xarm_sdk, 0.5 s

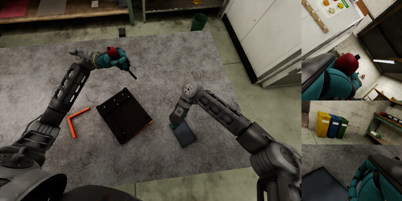R 384 -63 55, -13 -17 -98, -95 32 7, 0, tips 18 41 105, 19 54 107, 7 45 63, -10 43 56. L 415 207 369, -52 -84 15, -84 46 -28, 0, tips 35 -64 103, 20 -38 68, 6 -37 67, -9 -34 61. Base. Camera 211 22 736, 33 14 -93, 40 -92 0
right.set_servo_cartesian([384.2, -62.9, 55.5, 175.8, -11.6, -107.6])
right.set_gripper_position(0)
right.move_thumb(17.9, 40.8, 105.3)
right.move_index(19.4, 53.5, 107.1)
right.move_middle(6.7, 45.1, 63.0)
right.move_ring(-10.3, 43.3, 56.1)
left.set_servo_cartesian([415.3, 206.7, 368.5, -60.8, -71.5, 120.7])
left.set_gripper_position(0)
left.move_thumb(35.3, -64.4, 102.7)
left.move_index(20.0, -38.2, 67.7)
left.move_middle(5.6, -37.1, 67.3)
left.move_ring(-9.4, -34.2, 61.3)
base.move(0.0, 0.0, 0.0)

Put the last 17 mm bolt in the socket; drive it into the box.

right.set_servo_cartesian([393.9, -60.4, 64.3, 175.5, -21.1, -127.1])
right.move_thumb(18.6, 45.3, 102.7)
right.move_index(20.2, 49.4, 104.8)
right.move_middle(6.7, 45.1, 62.9)
right.move_ring(-10.3, 43.3, 56.0)
left.set_servo_cartesian([415.5, 206.7, 369.3, -62.0, -71.6, 121.8])
left.move_thumb(34.7, -65.7, 102.1)
left.move_index(21.6, -46.2, 56.7)
left.move_middle(5.7, -44.1, 57.5)
left.move_ring(-9.6, -43.1, 55.2)
base.move(0.1, 0.2, 0.0)
